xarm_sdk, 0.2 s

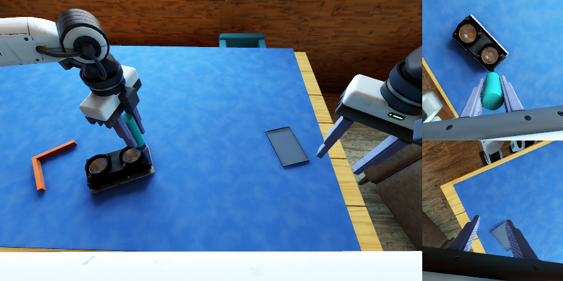R 340 -260 246, -1 0 -100, 53 85 0, 60. L 445 194 177, 0 0 -100, 96 -28 -1, 33. Base. Head 0 56. Camera 141 0 605, 56 0 -83, 0 -100 0
right.set_servo_cartesian([339.9, -260.3, 245.8, -179.8, -0.2, 148.2])
right.set_gripper_position(401)
left.set_servo_cartesian([444.7, 194.2, 177.2, -179.7, -0.1, 74.0])
left.set_gripper_position(220)
base.move(0.0, 0.0, 0.0)
head.move(-0.1, 56.0)

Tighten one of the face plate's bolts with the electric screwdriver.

right.set_servo_cartesian([339.7, -260.4, 245.8, -179.8, -0.2, 148.2])
left.set_servo_cartesian([444.7, 195.2, 172.2, -179.8, -0.2, 74.0])
left.set_gripper_position(3)
base.move(0.0, 0.1, 0.0)
